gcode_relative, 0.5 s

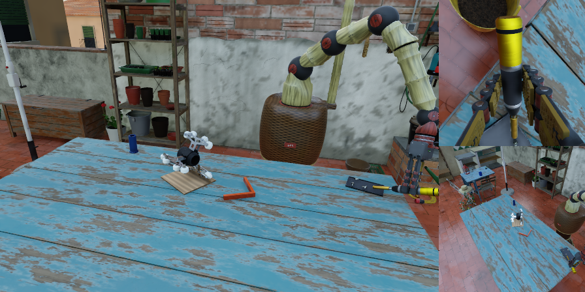R 549 469 86, 35 -7 -94, 67 -68 30, 30. Base. Camera 1643 -17 664, -89 -23 -41, -25 97 2

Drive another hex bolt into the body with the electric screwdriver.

G91 G1 X-7.6 Y-9.9 Z-3.6 A0.0 B0.0 C0.0 S0.1
